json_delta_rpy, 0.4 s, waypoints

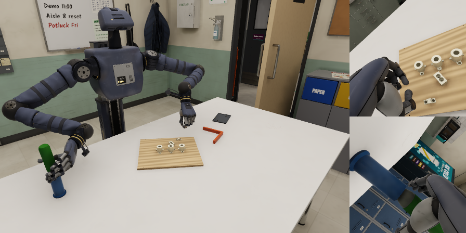R 396 -526 129, -3 -99 -10, 99 -1 -15, 96, tips 15 -12 123, 21 105 124, 4 106 126, -12 107 122, -29 104 102. L 460 130 97, -7 -16 -99, -91 41 0, 3, tips 18 -34 106, 18 -60 108, 6 -44 74, -9 -40 66, -21 -39 60. Camera 1186 -616 624, -66 63 -41, 69 73 0

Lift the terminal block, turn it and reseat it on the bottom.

{"right": {"position": {"x": 2.9, "y": 73.9, "z": -0.6}, "rotation": {"roll": -0.2, "pitch": -0.2, "yaw": 0.0}, "thumb": {"thumb_x": 0.0, "thumb_y": -0.1, "thumb_z": 0.0}, "index": {"index_x": 0.1, "index_y": 0.2, "index_z": 0.0}, "middle": {"middle_x": 0.1, "middle_y": 0.2, "middle_z": 0.0}, "ring": {"ring_x": 0.1, "ring_y": -0.6, "ring_z": -0.2}, "little": {"little_x": 0.1, "little_y": 0.4, "little_z": 0.2}}, "left": {"position": {"x": 0.0, "y": 0.1, "z": 0.0}, "thumb": {"thumb_x": 0.4, "thumb_y": 0.1, "thumb_z": -0.2}, "index": {"index_x": 0.1, "index_y": 0.8, "index_z": 0.0}, "middle": {"middle_x": -0.6, "middle_y": -0.4, "middle_z": -0.6}, "ring": {"ring_x": 0.0, "ring_y": -0.1, "ring_z": 0.0}, "little": {"little_x": 0.1, "little_y": 0.0, "little_z": 0.1}}}
